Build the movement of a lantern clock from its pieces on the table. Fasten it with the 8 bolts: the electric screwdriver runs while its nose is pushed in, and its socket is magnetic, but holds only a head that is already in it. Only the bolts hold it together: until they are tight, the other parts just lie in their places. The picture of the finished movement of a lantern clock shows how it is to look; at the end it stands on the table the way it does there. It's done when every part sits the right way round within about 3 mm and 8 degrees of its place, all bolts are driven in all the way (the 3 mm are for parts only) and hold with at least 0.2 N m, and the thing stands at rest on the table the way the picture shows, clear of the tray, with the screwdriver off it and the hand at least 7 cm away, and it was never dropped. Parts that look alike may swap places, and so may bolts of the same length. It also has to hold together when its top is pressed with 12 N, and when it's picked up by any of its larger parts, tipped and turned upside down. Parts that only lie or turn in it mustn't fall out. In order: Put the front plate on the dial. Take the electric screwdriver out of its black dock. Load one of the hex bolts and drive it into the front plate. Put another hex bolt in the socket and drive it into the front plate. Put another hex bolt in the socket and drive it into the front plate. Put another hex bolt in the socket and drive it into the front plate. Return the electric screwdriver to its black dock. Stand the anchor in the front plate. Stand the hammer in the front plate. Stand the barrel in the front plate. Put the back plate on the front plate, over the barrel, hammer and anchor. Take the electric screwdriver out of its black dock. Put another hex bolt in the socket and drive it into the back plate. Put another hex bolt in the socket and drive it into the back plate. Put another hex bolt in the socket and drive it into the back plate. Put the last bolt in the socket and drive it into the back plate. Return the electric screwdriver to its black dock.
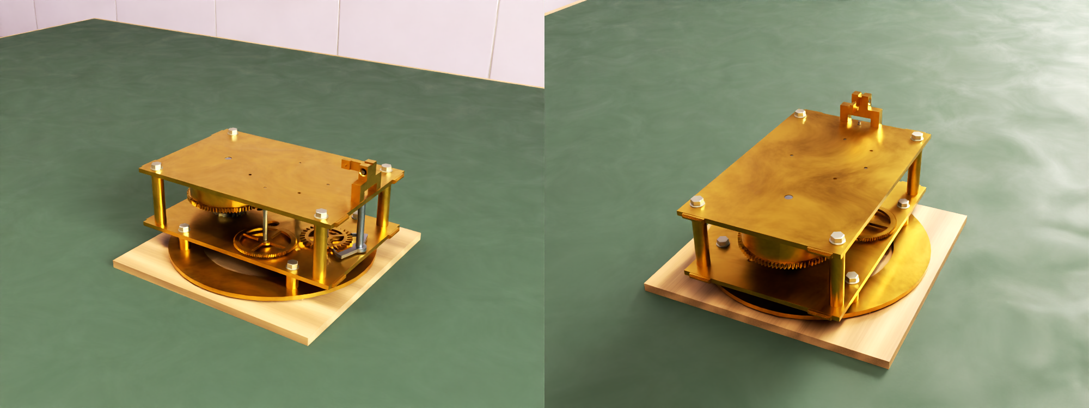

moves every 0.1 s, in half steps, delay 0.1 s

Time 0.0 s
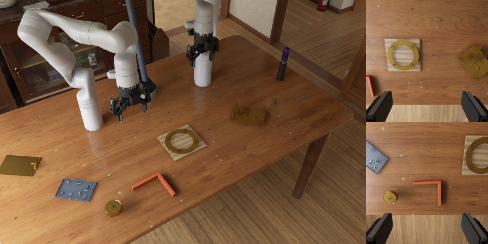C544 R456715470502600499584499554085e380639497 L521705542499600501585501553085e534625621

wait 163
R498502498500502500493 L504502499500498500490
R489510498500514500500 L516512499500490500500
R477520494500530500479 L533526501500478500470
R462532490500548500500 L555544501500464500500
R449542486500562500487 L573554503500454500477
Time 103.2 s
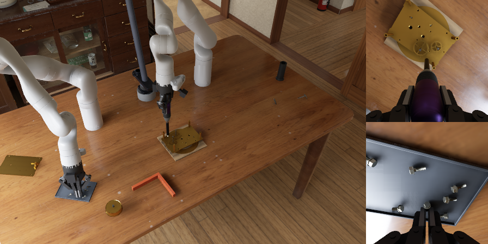C544 R394797443504596471599499510002e345658487 L482750524501600500463500407033e484643597

L498494500
L498496498
L500498498
L502500498
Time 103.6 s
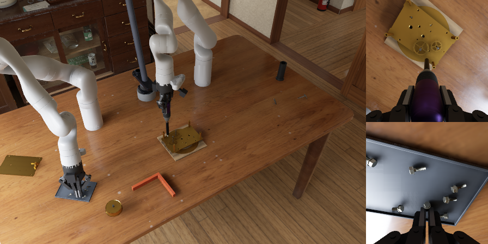C544 R394797443504596471599499510002e345658487 L482749524502600500463500407033e484643598

L502502498
hold
L500502500
L500502500
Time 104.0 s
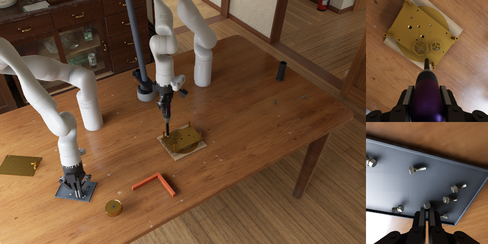C544 R394797443504596471599499510002e345658487 L482750524501600500463500407033e484643597

hold
L500502500
hold
hold
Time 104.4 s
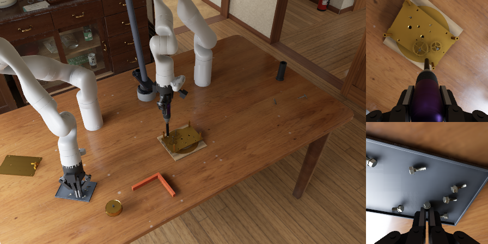C544 R394797443504596471599499510002e345658487 L482751524501600500463500407033e483643597

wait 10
L500500500
L500506500
L500510500
L500514500
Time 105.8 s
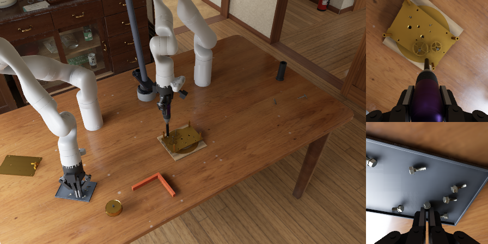C544 R394797443504596471599499510002e345658487 L482751524501600500463500407033e483643597

L500516500
hold
L500510502
hold
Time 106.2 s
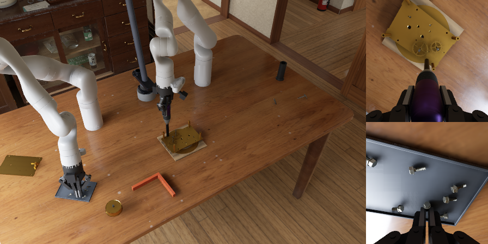C544 R394797443504596471599499510002e345658486 L482752524501600500463500407033e483644596

hold
Le509498494
L500514502
L502516502
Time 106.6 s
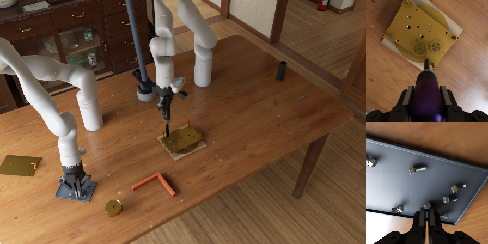C544 R394797443504596471599499510002e345658487 L481752523501600499463500407033e485643596

L503518504
L503514506
L501510504
L501516504
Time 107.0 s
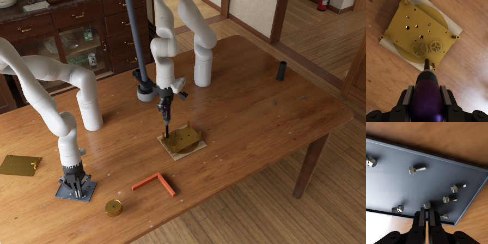C544 R394797443504596471599499510002e345658487 L482753523501600498463499407033e485643596

L501516504
L503516506
L503516506
R500492500 L501518506
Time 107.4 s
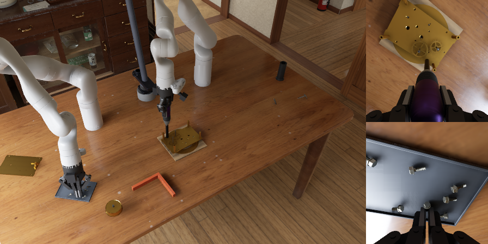C544 R394797443504596471599499510002e345658486 L482754523501600499463499407033e485643596

R502476500
R506460501502502500500e491480530
R516454510507504495500e472494529
R527456518513506492500e465506520
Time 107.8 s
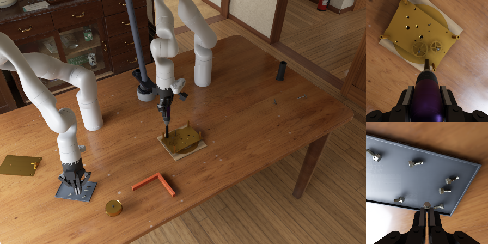C544 R396790444505596473600497509002e343655491 L481754523501600499463499407033e485643596

R545466527520510487500 L503520506
R561480539530514483500e477530483
R574488545535518480500
R585496549541520477500
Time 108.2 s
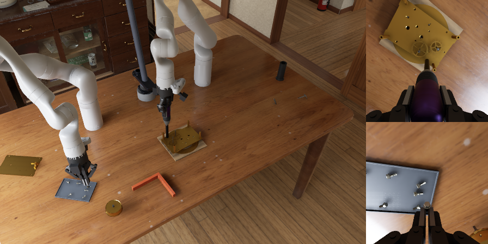C544 R407785451514599490599486497002e338659490 L481754523501600499463499407033e485643596

R589498553541520477500
R589498553543520479500
R590498555544520481500 L501520506
R592498554546520483500
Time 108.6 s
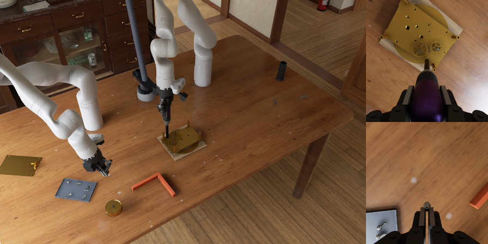C544 R426785463528595516594476477002e339670479 L481754523501600499463499407033e485643596

R590498555546518483500
R585498553546518485500
R584496556546518487500e516580445
R584494556547516489500
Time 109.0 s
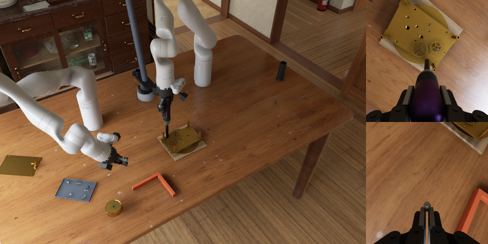C544 R444784475541582540587478456002e343685467 L481754523501600499463499407033e485643596

R584494556547514489500
R581498554545514491500
R579498548545514493500
R569496542540510494500
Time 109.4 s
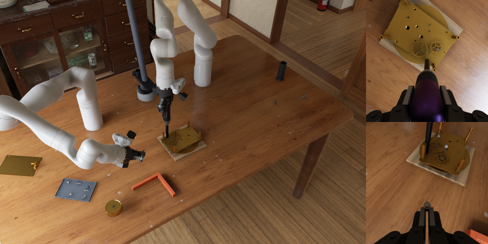C544 R462783487551562560581490442002e350702457 L482754523501600499463499407033e485643596

R551496530532508495500
R535498519522506497500
R515500508
hold
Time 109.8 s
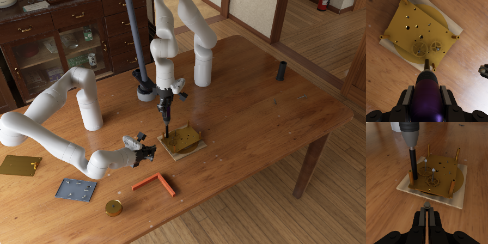C544 R470782493554550568579498438002e354712453 L481754523501600499463499407033e485643596

R500500498
hold
hold
hold
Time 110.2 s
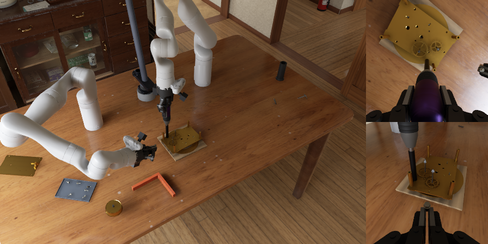C544 R470782492554550567578498438002e354712453 L482754523501600499463499407033e485643596

L501522506
hold
hold
hold
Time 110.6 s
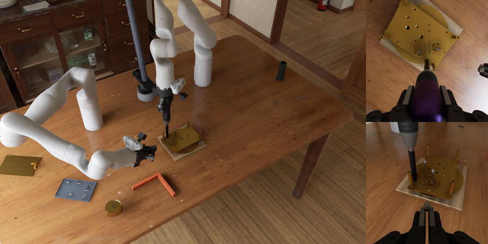C544 R470782492554550567578498438002e354712453 L481754523501600499463499407033e485643596

L503520506
hold
hold
hold
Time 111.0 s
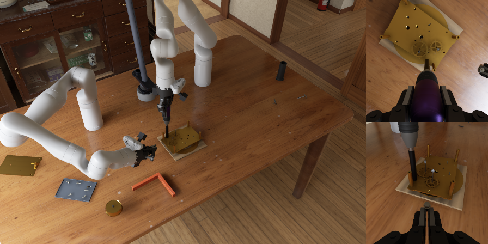C544 R470782492554550567578498438002e354712453 L481754523501600499463499407033e485643596

hold
hold
L501518506
hold
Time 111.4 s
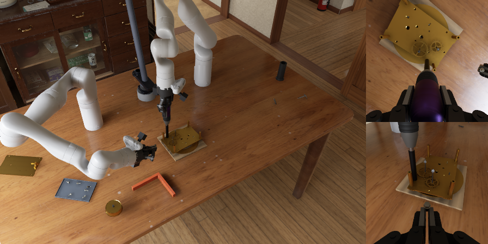C544 R470782492554550567578498438002e354712453 L482754523501600499463499407033e485643596

hold
hold
Le518498485
hold
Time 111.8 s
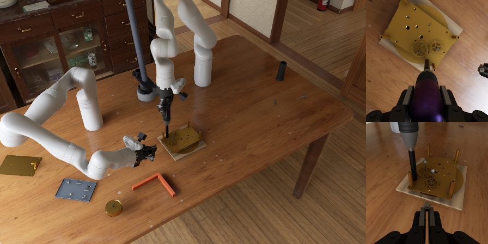C544 R470782492554550567578498438002e354712453 L481754523501600499463499407033e486642595

L503520506
hold
hold
hold
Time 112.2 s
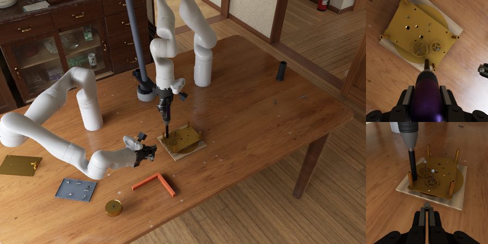C544 R470782492554550567578498438002e354712453 L481754523501600499463499407033e488642595

hold
hold
hold
hold
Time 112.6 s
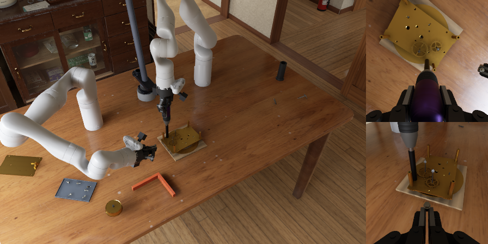C544 R470782492554550567578498438002e354712453 L481754523501600499463499407033e488642595

hold
hold
hold
hold
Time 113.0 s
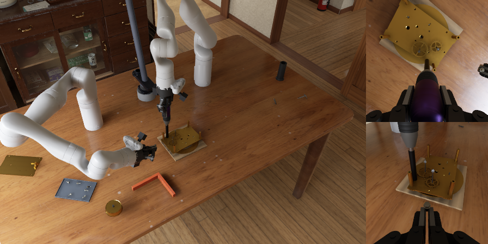C544 R470782492554550567578498438002e354712453 L481754523501600499463499407033e488642595

hold
hold
hold
Le518498485
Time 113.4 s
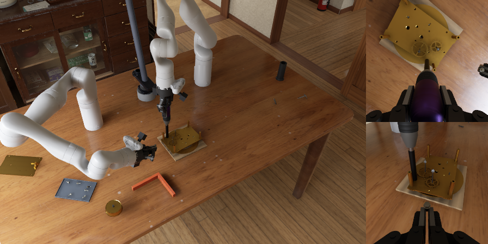C544 R470782492554550567578498438002e354712453 L481754523501600499463499407033e488642595

hold
hold
hold
hold
